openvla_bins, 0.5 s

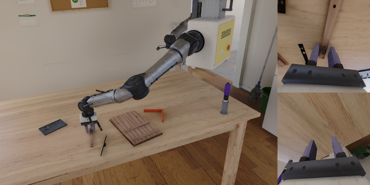R 261 -276 1830, 4 90 43, 17 -43 89, 46. L -289 221 1296, 4 90 43, -97 13 -19, 29. Base. Camera 763, -4 -90 -43

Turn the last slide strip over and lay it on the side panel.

128 128 128 128 128 128 125 128 132 130 128 128 128 79 128 128 128
